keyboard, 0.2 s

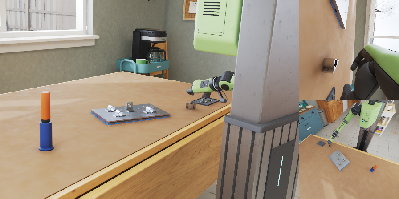R 254 398 1661, 4 57 82, -99 -12 12, 22, tips 16 22 107, 17 73 108, 6 44 74, -10 40 66. Base. Camera 466, 1 25 97, 100 -5 0

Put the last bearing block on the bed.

> a16 f5 s8 i1 e1 l4 x1
